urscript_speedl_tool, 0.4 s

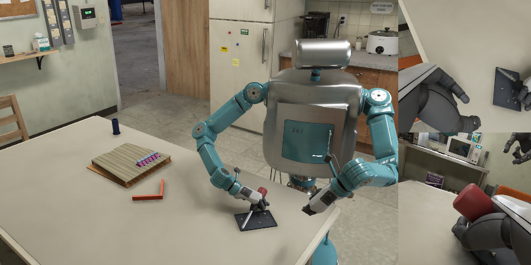R 240 891 1127, 51 85 11, 63 -28 -72, 0, tips 35 66 101, 20 39 66, 6 39 65. L 352 721 938, -10 68 73, 66 -50 55, 14, tips 15 -26 124, 15 -68 125, 7 -44 74. Base. Camera 899, -1 43 90, 100 3 0

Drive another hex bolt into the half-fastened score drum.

speedl(in_tool([0.052, 0.031, -0.040, -0.03, 0.14, 0.08]), a=5) # right
rq_move(255) # right
set_thumb([0.000, 0.000, 0.000]) # right
set_index([0.000, 0.000, 0.000]) # right
set_middle([0.000, 0.000, 0.000]) # right
speedl(in_tool([0.000, 0.000, 0.000, 0.00, 0.00, 0.00]), a=5) # left
rq_move(217) # left
set_thumb([0.000, 0.000, 0.000]) # left
set_index([0.000, 0.000, 0.000]) # left
set_middle([0.000, 0.000, 0.000]) # left
set_base([0.000, 0.000, 0.000])
